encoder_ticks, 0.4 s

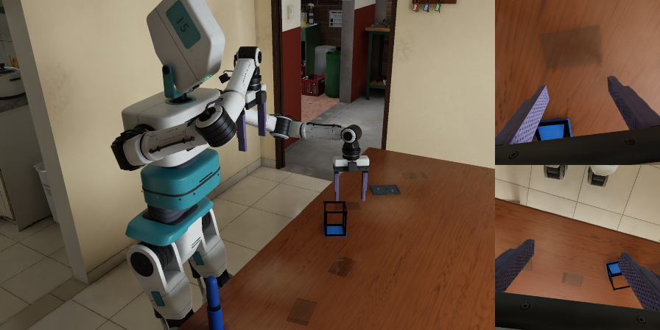R joints 109 2 -66 95 -68 112 -78, 302 41 1175, 0 0 -100, 0 100 0, 128. L joints 45 46 -36 72 60 -93 -56, 525 408 826, 3 -7 -100, 91 41 0, 90. Torso joints 385. Base. Camera 929 -1164 1700, -43 80 -41, 89 45 -5
3283,2067,1302,3133,1279,3319,1162,128,2557,2576,1641,2865,2735,986,1406,90,385,0,0,2048

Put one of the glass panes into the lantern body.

3283,2067,1302,3133,1279,3319,1162,128,2490,2591,1696,2828,2812,1069,1325,52,385,0,0,2048
